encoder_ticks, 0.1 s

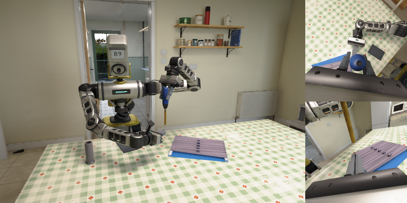R joints 59 -7 -60 45 -52 80 -90, 407 192 122, -56 82 -13, 82 57 1, 2. L joints 103 63 -64 112 -69 90 1, 405 200 326, 29 -42 -86, -83 -56 -1, 33. Torso joints 317. Base. Camera 1322 -116 554, -93 25 -25, 26 96 0
2720,1966,1369,2558,1454,2964,1022,2,3214,2766,1315,3328,1262,3077,2054,33,317,0,0,2048

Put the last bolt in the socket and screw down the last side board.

2718,1968,1369,2562,1454,2963,1023,0,3193,2774,1311,3352,1254,3049,2060,0,317,0,0,2048
